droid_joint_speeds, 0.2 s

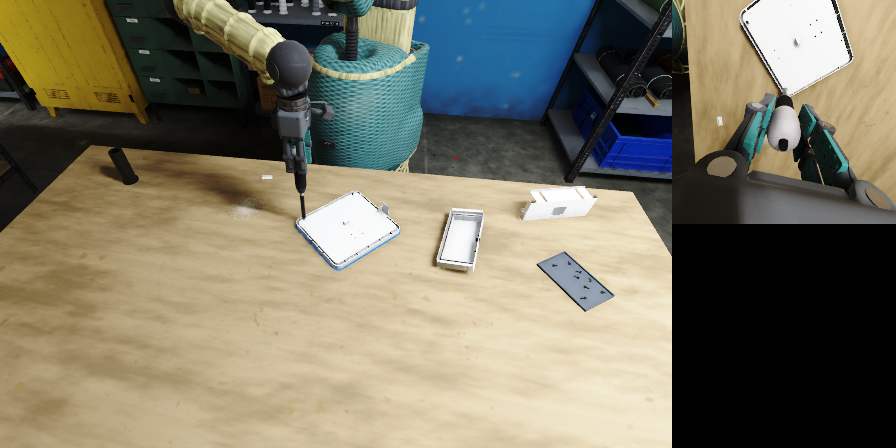R joints 136 10 76 93 -46 -86 -37, 589 176 214, 0 0 -100, 93 38 0, 33. Torso joints 302. Base. Camera 1134 634 750, -57 -37 -73, -54 84 -1

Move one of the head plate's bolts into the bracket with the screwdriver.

[-0.03, 0.00, 0.03, -0.02, -0.01, -0.02, -0.17, 1.00, 0.000, 0.000, 0.000, 0.00]
